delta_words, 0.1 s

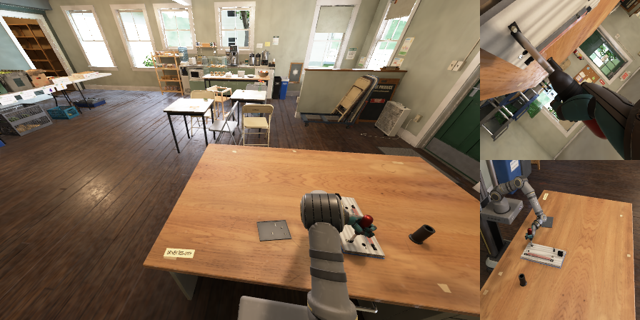R 515 587 311, 54 6 -84, 84 6 55, 0, tips 30 55 85, 17 30 60, 5 29 59. Base. Camera 732, 0 59 80, 100 0 0

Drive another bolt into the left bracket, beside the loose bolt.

R left 1 down 3 tipnear 1t498508495i502507483m500511487 B500500500
